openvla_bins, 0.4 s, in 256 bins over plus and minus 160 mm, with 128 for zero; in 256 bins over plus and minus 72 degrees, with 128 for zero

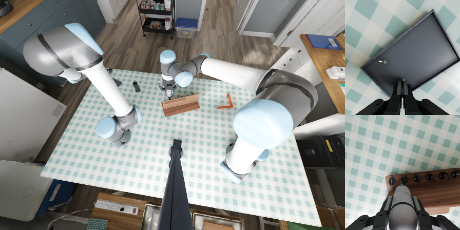R -25 -172 818, 0 40 92, 99 -14 6, 35. L -598 -299 1038, -4 44 90, 44 81 -38, 2. Camera 842, 0 -42 -91

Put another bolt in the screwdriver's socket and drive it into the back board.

128 128 128 128 128 128 79 128 128 128 128 128 128 0
